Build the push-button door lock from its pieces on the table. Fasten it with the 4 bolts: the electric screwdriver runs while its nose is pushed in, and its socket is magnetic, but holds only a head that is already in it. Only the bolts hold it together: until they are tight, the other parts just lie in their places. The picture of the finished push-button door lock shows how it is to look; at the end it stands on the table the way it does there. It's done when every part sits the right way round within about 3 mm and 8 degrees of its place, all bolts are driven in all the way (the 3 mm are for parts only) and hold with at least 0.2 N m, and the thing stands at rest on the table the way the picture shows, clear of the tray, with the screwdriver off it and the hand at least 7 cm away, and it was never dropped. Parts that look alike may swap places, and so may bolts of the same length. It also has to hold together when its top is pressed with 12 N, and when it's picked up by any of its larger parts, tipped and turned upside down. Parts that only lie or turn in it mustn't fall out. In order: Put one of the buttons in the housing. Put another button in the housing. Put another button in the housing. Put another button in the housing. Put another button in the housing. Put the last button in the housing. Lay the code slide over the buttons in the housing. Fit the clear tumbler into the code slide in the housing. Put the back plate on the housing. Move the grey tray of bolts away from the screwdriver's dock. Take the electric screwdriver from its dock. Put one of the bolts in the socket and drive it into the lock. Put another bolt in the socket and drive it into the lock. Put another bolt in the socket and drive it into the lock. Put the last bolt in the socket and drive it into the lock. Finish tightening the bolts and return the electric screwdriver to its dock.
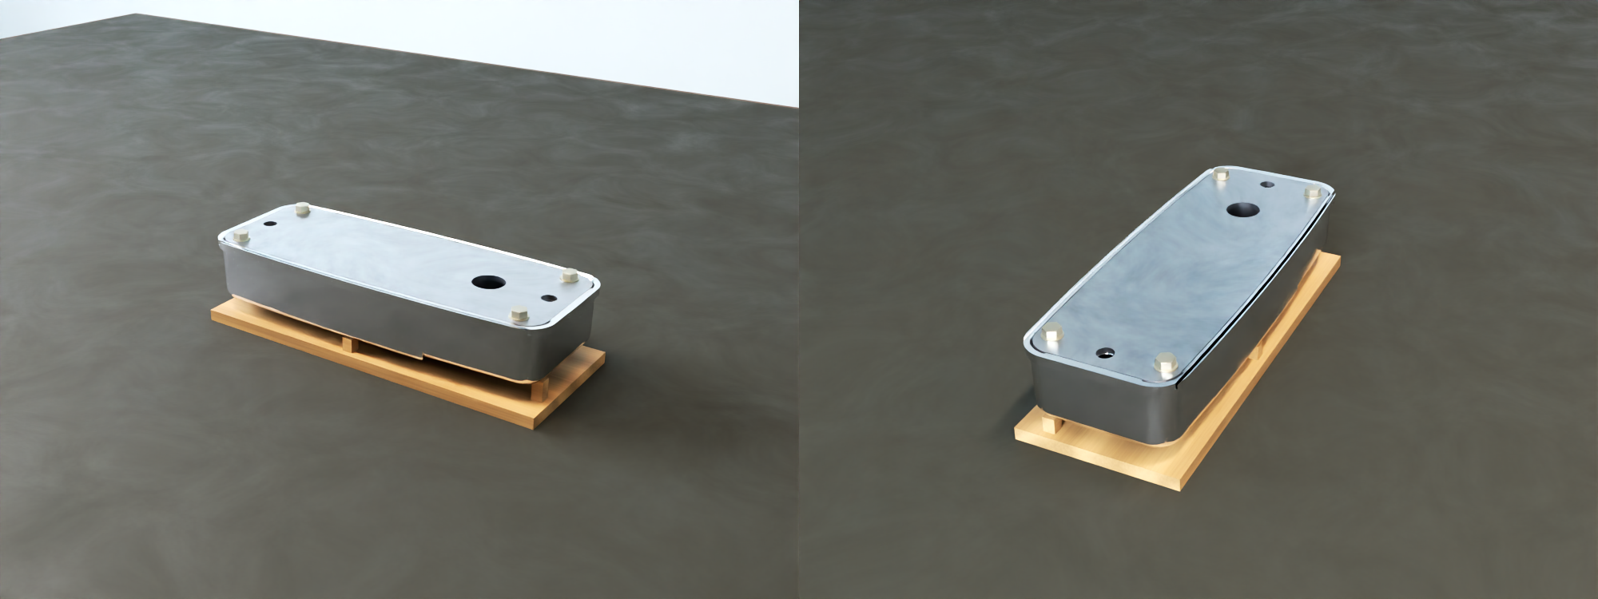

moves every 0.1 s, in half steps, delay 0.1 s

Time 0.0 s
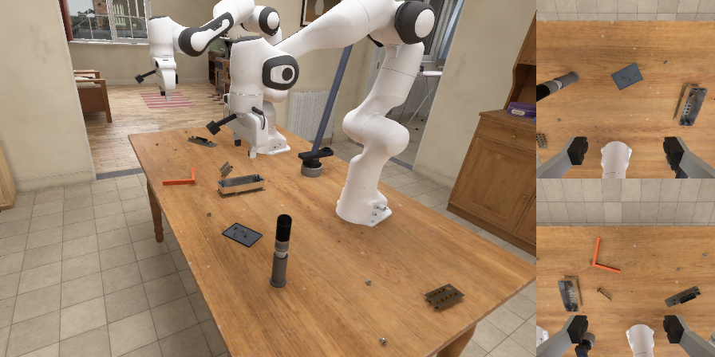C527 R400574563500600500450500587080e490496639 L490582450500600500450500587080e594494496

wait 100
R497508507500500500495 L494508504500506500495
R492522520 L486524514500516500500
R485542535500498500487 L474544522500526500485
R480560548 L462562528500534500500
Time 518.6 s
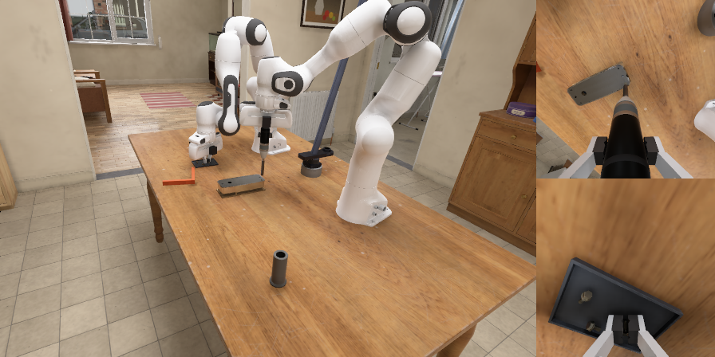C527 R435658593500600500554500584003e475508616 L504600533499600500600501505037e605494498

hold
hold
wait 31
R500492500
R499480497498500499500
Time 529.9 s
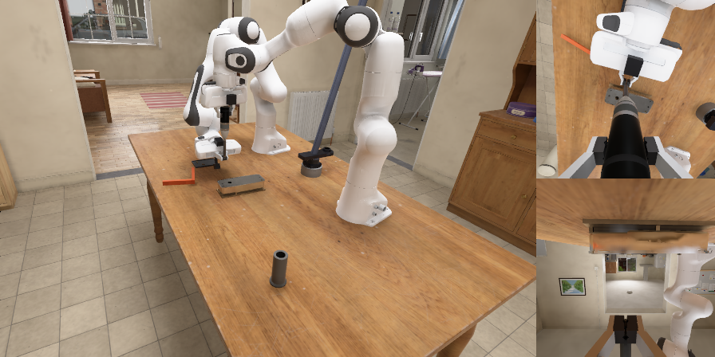C527 R464630543549521415587500550002e468509622 L464585544500600499571500570037e571498503

R500496500 L501512498
hold
hold
hold
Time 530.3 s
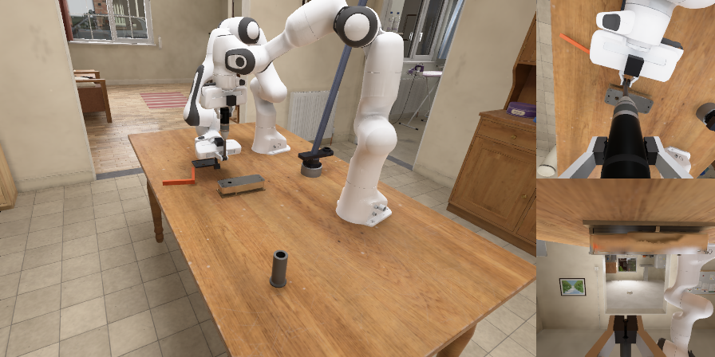C527 R464630543549522415587500550002e468509622 L464585544500600499571500570037e570498503

hold
hold
L500500500
L500496500
hold
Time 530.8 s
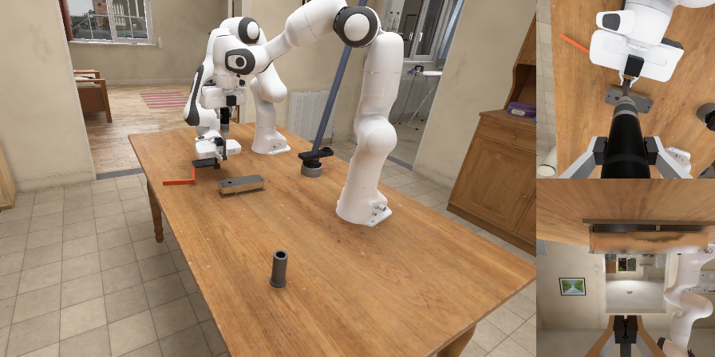C527 R464630543549521415587500550002e468509622 L464585544500600499571500570037e570498503

hold
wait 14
R500500500500500500514
R500500500500500500507
L500498500
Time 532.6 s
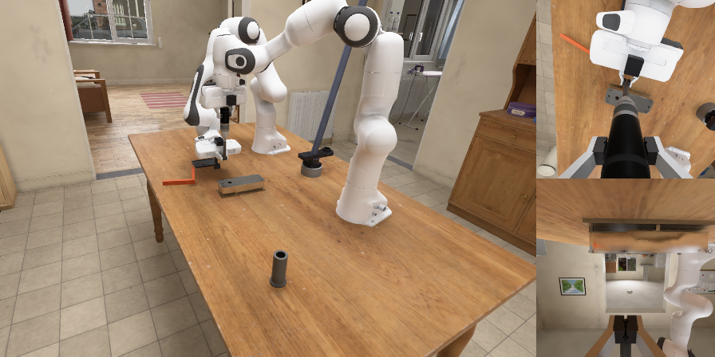C527 R464630543549521415587500550002e468509622 L464585544500600499571500570037e571498503

hold
R500500500
hold
hold
hold
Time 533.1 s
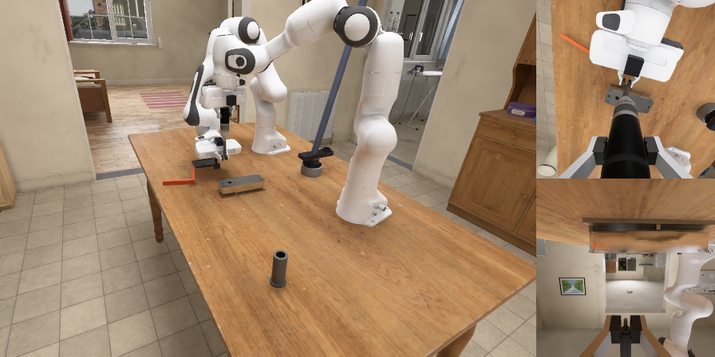C527 R464630543549521415587500550009e468509622 L464585544500600499571501570037e571498503

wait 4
L500496500
L500494500
L500490500
L500486500
L500484500
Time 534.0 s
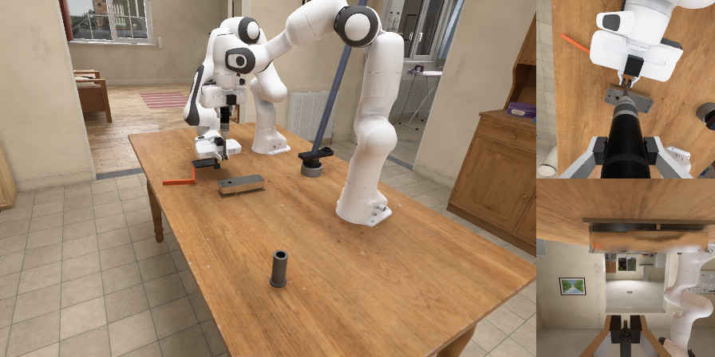C527 R464630543549521415587500550009e468509622 L464584544500600499571500570037e571498503

L499484502
L499486502
hold
hold
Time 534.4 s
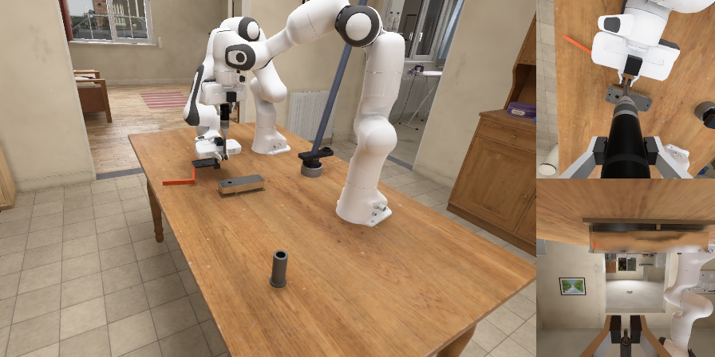C527 R464630543549521415587500550009e468509622 L464582544500600499571501570037e572498503

hold
hold
hold
hold
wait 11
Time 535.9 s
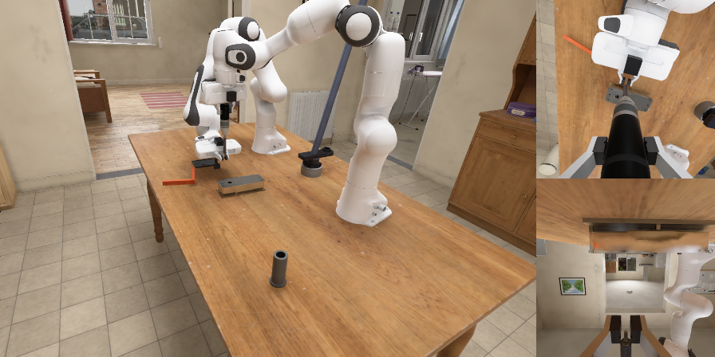C527 R464630543549521415587500550009e468509622 L464582544500600499571501570037e572498503

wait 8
R497502507499500502500 L500492494500498500500
R491506516500498506500 L502482484500494500500
R486510524499496517500 L504480465502492501500
R483512530498492532500 L506488450502490501500
R483512530496486546500 L508506434500488500500
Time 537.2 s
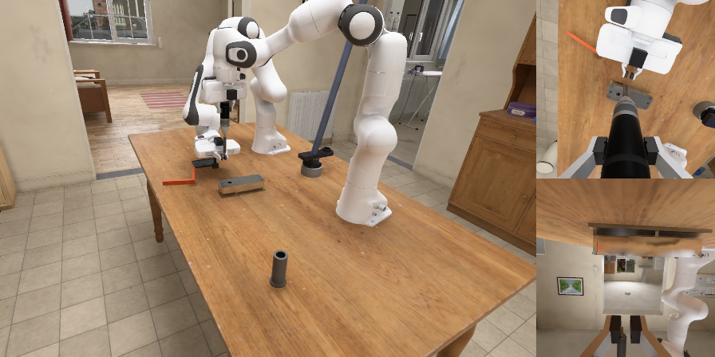C527 R462631546549524416586505551009e468509623 L464579540500600500569500573037e574497502

R481514529495480559500 L512522425498486499500
R480514526495476565500 L512538420500486500500
R480514526496474568500 L510550428500488500500
R478514526498470566500 L508556440500490500500
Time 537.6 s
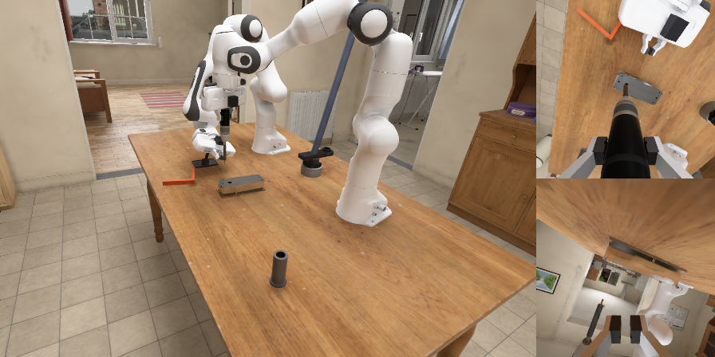C527 R458634553547539421569540561009e472506625 L466584525500600500561500579037e578496500

R476516527499466565500 L505556457500492500500
R474516526500462563500 L503548471500492500500
R473516528500460563500 L502536484
R471516529501458561500 L502518494
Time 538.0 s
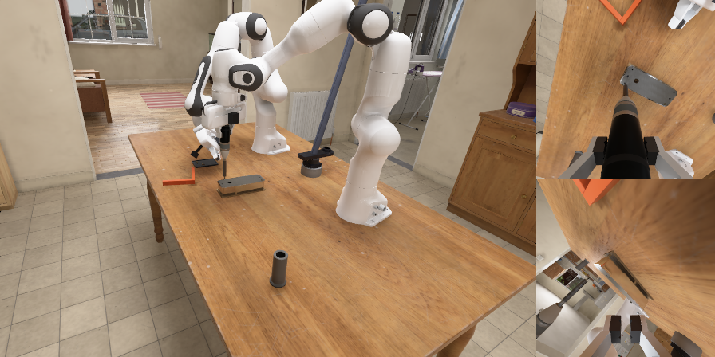C527 R453637559541559431525565571009e476503626 L467596515500600500556500583037e576496499

R470518531502454557500
R467518532506452554500 L500498500
R467520532506450552500
R468518530507446551500
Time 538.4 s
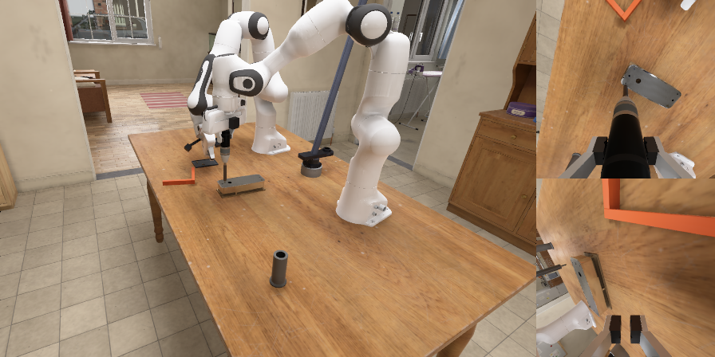C527 R447641564535574442478566571009e478503626 L468598514500600500555500583037e575496498

R467518532509444547500
R467516532509442545500
R467518532511440541500
R467518532512440538500
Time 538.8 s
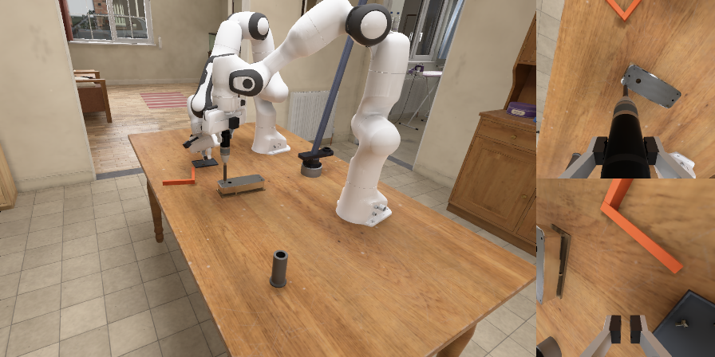C527 R439645572524589461425543551009e478503625 L468598514500600500555500583037e575496499

R468520534516438535500
R468518534517436533500
R468518534518436529500
R472518532520438526500
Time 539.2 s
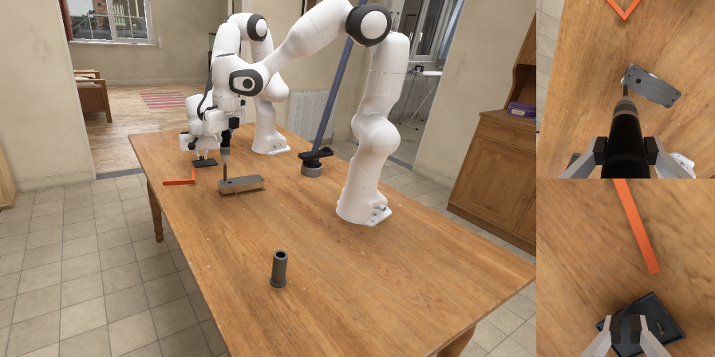C527 R433648578515596477403519517009e476505623 L468598514500600500555500583037e575496499

R472514530519442521500
R477510523516450518500
R482510518514462512500
R491508511510478506500
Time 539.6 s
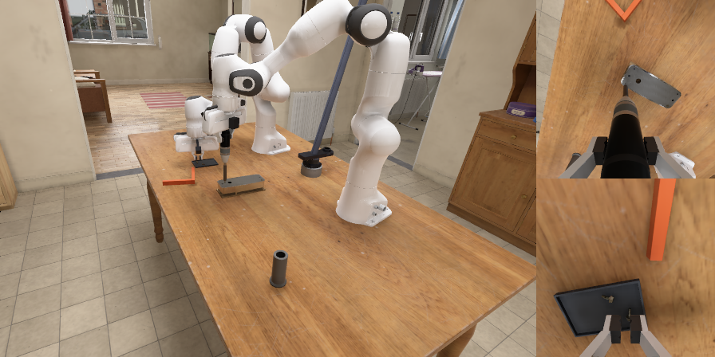C527 R426651585503600496405502469009e476506620 L468598514500600500555500583037e575496499

R496502505503492503500
hold
hold
hold
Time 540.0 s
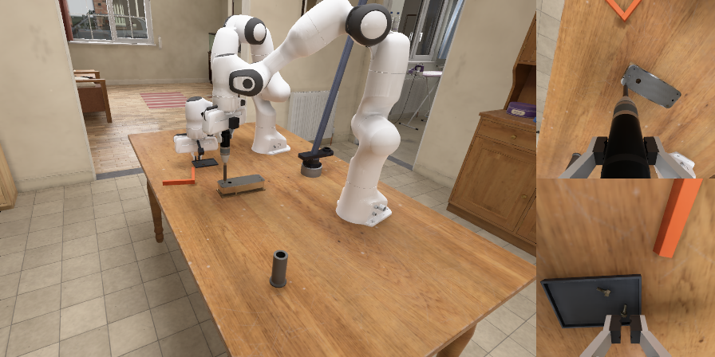C527 R425652587500600500409500460009e476507619 L468598514500600500555500583037e575496499

hold
hold
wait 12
L500504500
L499514502
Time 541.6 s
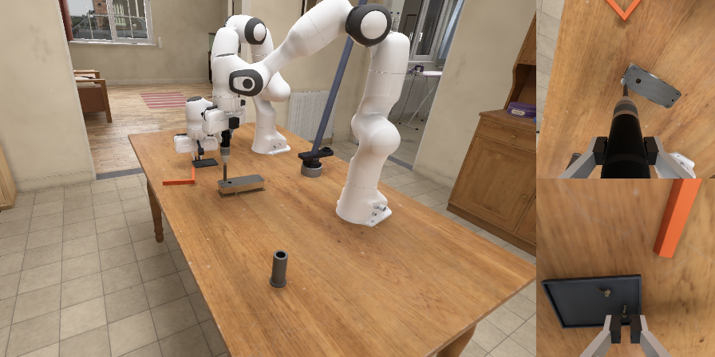C527 R425652587500600500408500460009e476507619 L468598514500600500555500583037e575496499

L502518501
L502512501
L500506500
L500506500
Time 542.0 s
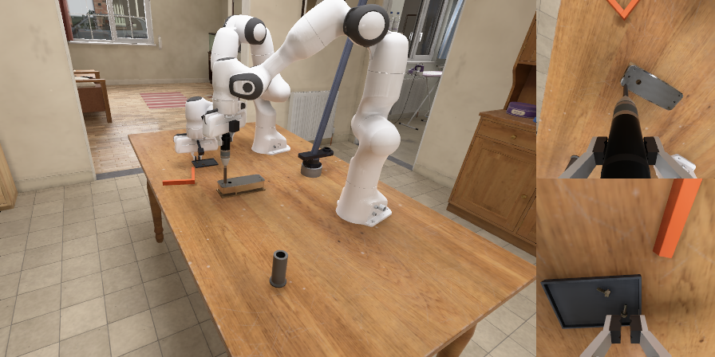C527 R425652587500600500408500460009e476507619 L468602514500600500555500583037e573497498

L500506500
L500506500
L500504500
hold
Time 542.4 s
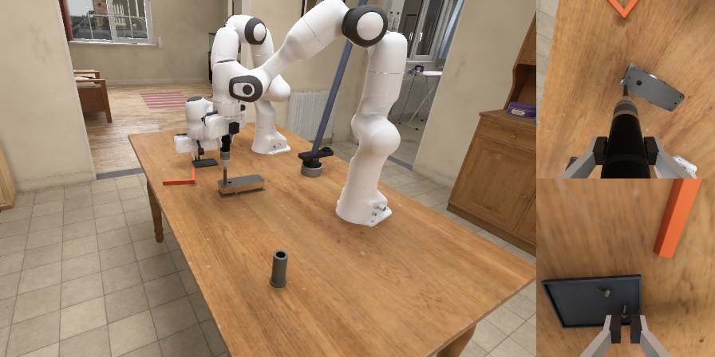C527 R425652587500600500408500460009e476507619 L468603514500600500555500583037e572497498

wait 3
L500498500
L500502500
hold
hold
